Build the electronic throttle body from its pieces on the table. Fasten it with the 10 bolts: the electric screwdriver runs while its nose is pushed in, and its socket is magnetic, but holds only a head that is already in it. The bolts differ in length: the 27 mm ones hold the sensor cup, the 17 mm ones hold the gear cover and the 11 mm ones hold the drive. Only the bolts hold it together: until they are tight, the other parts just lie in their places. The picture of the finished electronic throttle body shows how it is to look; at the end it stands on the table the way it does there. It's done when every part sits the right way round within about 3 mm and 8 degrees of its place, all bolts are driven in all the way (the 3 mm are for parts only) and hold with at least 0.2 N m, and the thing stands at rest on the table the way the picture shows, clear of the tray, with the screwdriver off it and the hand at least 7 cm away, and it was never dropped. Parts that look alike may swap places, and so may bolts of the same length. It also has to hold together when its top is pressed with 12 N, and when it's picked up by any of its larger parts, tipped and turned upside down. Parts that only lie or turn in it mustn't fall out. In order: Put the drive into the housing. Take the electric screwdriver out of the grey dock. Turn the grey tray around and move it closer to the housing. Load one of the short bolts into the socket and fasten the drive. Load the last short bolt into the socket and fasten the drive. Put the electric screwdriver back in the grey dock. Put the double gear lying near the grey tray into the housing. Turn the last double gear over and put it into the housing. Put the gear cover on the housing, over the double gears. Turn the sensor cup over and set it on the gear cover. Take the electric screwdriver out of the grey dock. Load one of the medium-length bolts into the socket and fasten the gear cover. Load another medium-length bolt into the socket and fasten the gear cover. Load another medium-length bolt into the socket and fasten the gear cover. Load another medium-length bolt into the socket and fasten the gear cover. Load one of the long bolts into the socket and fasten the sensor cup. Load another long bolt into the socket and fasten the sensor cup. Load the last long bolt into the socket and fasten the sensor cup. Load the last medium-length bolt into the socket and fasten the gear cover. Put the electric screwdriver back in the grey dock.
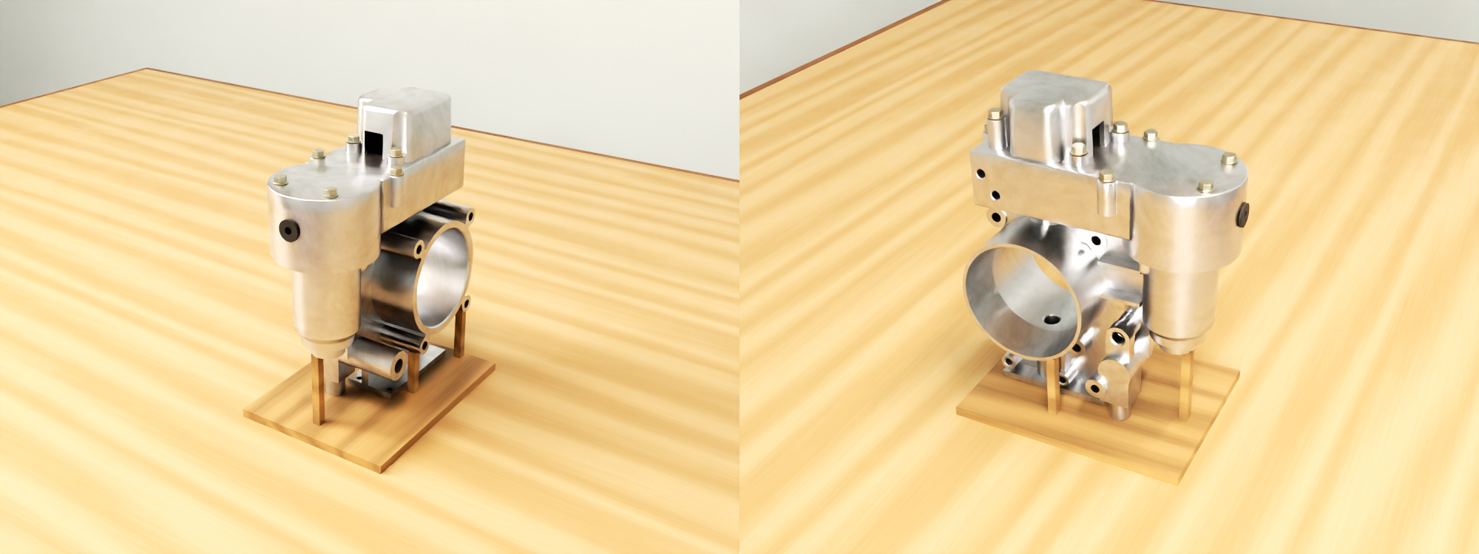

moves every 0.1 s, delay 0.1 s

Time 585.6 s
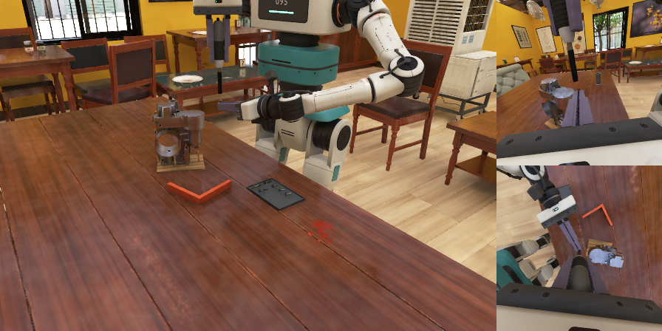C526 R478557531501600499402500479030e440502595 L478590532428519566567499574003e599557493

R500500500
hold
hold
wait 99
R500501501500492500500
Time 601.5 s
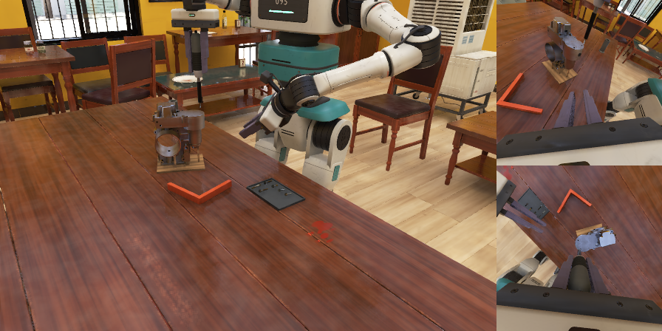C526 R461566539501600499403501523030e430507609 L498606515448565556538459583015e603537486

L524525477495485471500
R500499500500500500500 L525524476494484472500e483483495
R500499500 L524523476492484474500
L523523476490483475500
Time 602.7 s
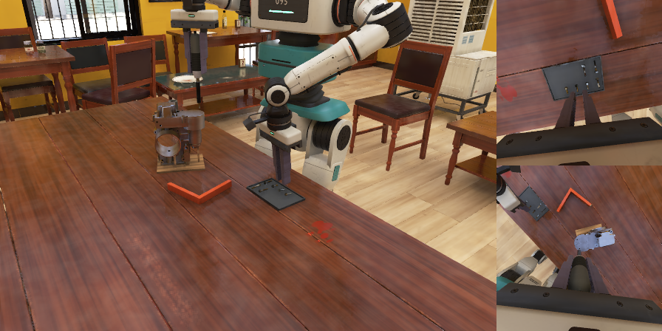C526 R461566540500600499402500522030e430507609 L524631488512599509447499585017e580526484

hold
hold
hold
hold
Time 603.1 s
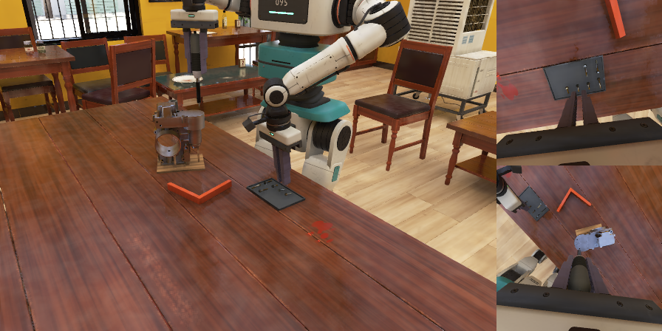C526 R461566540500600499402500522030e430507609 L524632488513599508447500585012e579525484

hold
hold
hold
hold
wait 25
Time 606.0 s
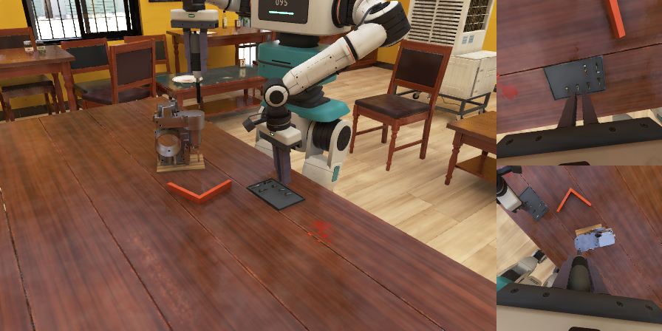C526 R461566540500600499402500522030e430507609 L524632488513599508447500585012e579525484

hold
hold
hold
hold
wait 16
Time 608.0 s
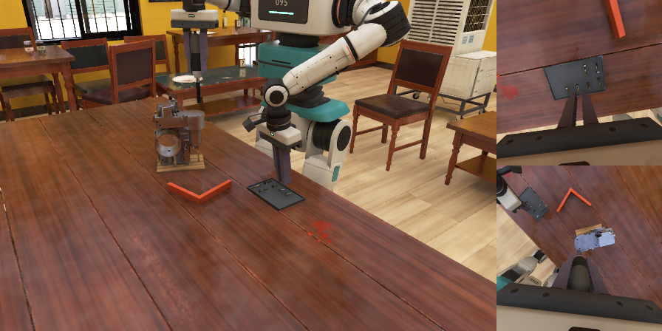C526 R461566540500600499402500522030e430507609 L524632488513599508447500585012e579525484

hold
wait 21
R500500500 L501501500
R500503500 L501505500
R500506499 L501509500
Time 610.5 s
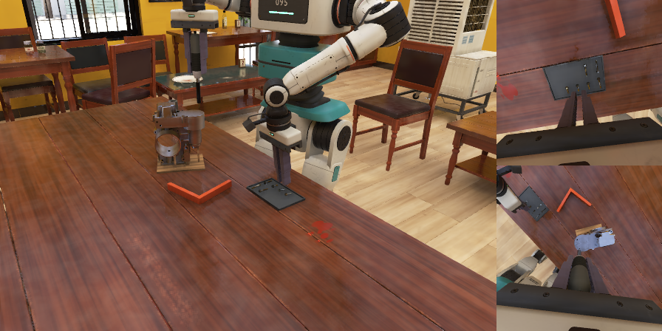C526 R461567540500600499402500522030e430507609 L525632488513599508447500585012e579525484

R500505499 L501512500
R500503499 L501512499
L501509499500499500500
R500503500 L500505499
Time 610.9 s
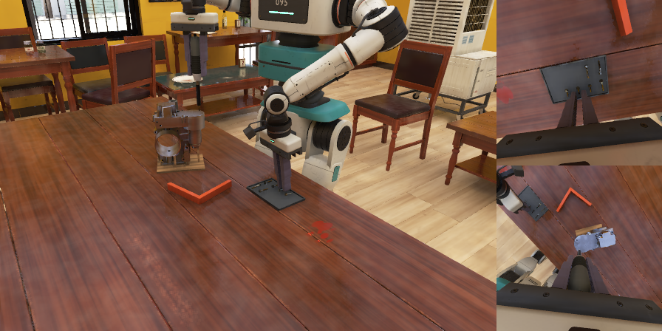C526 R461568539500600499402500522030e430508608 L525637488513599508447500585012e578528484

hold
L500501500
hold
hold
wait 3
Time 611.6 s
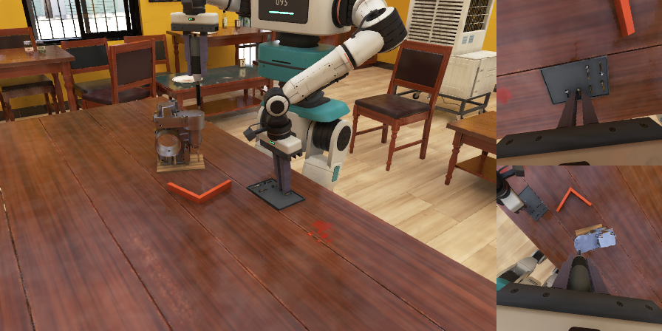C526 R461568539500600499402500522030e430508608 L525638488513599508446500584012e578529484

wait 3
R500501500
R500499500
R500499500
R500498500
R500499499
hold
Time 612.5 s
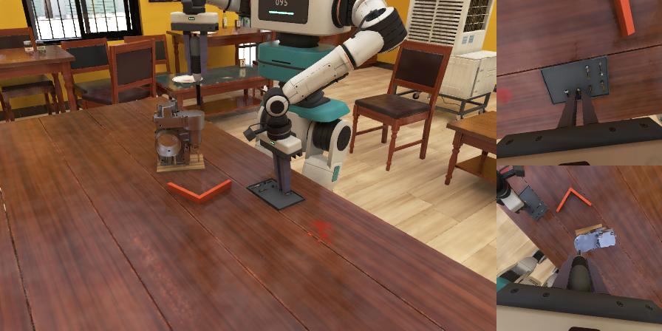C526 R461568539500600499402500522030e430508608 L525638488513599508446500584012e578529484

R500502499
R500503499
hold
hold
hold
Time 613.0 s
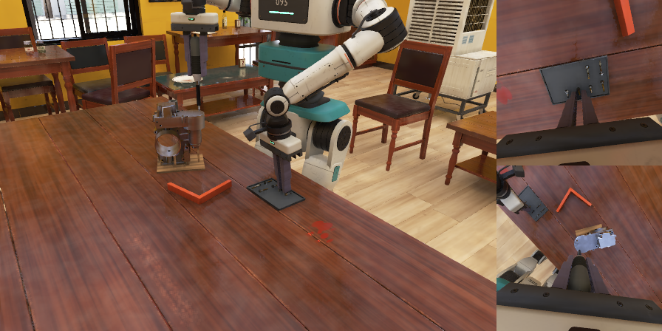C526 R461568539500600499402500522030e430508608 L525638488513599508446500584012e578529484

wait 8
R499501500
R500499500
R500498500
hold
R499499500
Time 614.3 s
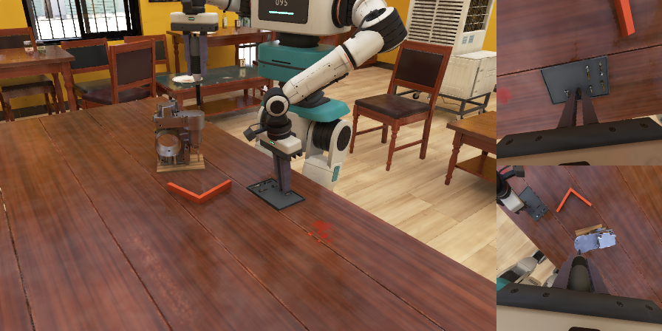C526 R461568539500600499402500522030e430508608 L525638488513599508446500584012e578529484

R499501500
R499502499
R500502499
hold
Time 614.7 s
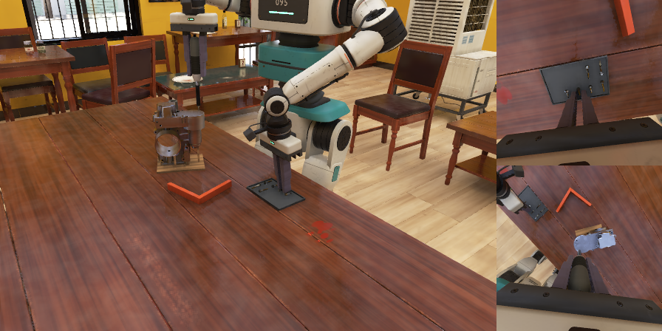C526 R460569539500600499402500522030e430508608 L525638488513599508446500584012e578529484

R500500500
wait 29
L500501500500500500488
R500502500
R500505500
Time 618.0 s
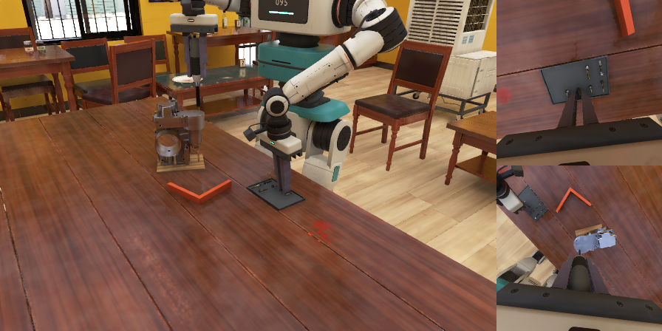C526 R460569539500600499402500522030e430509608 L525638488513599509446500584012e578529484

R500505500
R500504500
R500504500
R500506500
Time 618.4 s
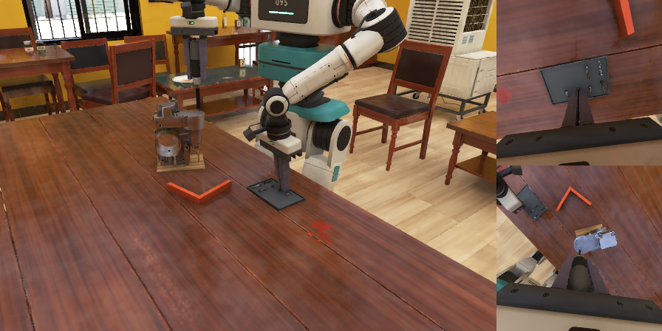C526 R460571539500600499402500522030e430510608 L525638488513599509446500584003e578529484

R499507499
R499507499
hold
hold
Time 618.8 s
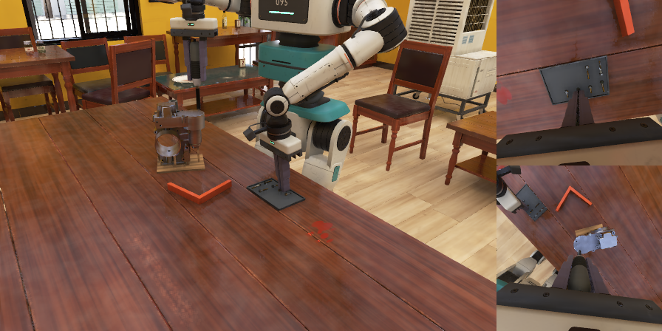C526 R460572539500600499402501522030e430510608 L525638488513599508446500584003e578529484

L500498500
L499494500500501501500
L495487503502504504500
L490481508505507507500
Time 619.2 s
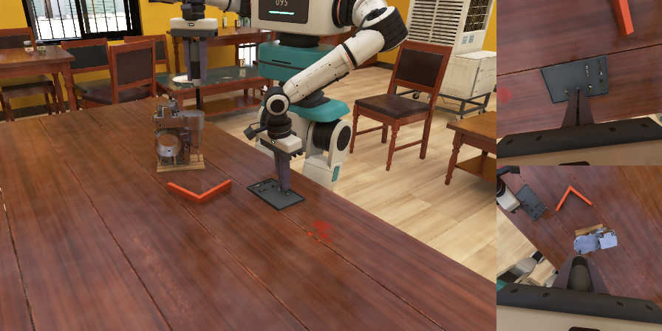C526 R460572539500600499402500522030e430510608 L525637488513599508447500585003e579528484

R499506499 L482477515509512512500
L476475522512516516500
L472475526512519520500
L469477527512520523500
